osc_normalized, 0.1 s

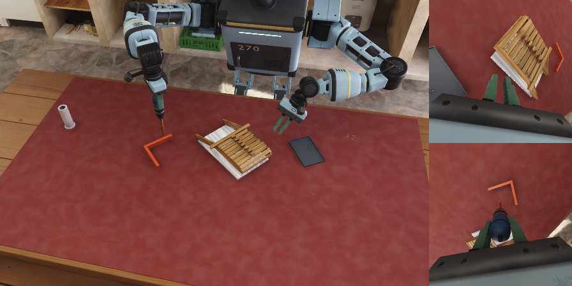R 566 -313 294, 0 0 -100, -77 -64 0, 36. L 440 127 110, 41 -45 -79, -21 -89 39, 14. Base. Camera 1561 154 1241, -65 -17 -74, -22 97 -3

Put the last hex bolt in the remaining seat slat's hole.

[0.000, 0.000, 0.000, 0.000, 0.000, 0.000, 0.52, -0.011, 0.053, -0.009, -0.081, 0.100, 0.122, 0.75, 0.000, 0.000, 0.000]
